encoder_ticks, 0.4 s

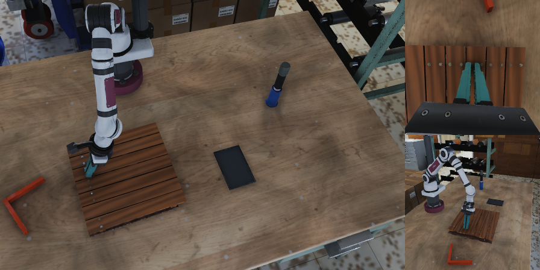R joints 14 42 105 -49 40 -80, 386 -184 50, -1 -37 -93, -100 2 0, 6. Camera 1003 -117 1210, -47 24 -85, 32 94 8
2204,2522,3244,1486,2508,1135,6

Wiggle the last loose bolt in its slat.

2217,2521,3241,1531,2497,1089,0
